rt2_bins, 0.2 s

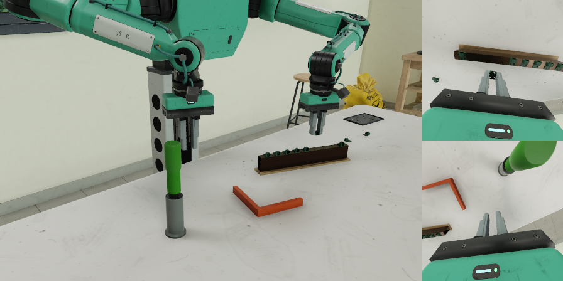R 505 -400 171, 0 0 -100, -36 -93 0, 15. L 538 78 102, -1 1 -100, -42 -91 -1, 15. Base. Camera 1161 -897 500, -70 61 -36, 65 76 0

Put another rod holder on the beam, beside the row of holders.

0 128 128 128 128 128 128 219 137 113 115 127 128 138 255 128 128 128
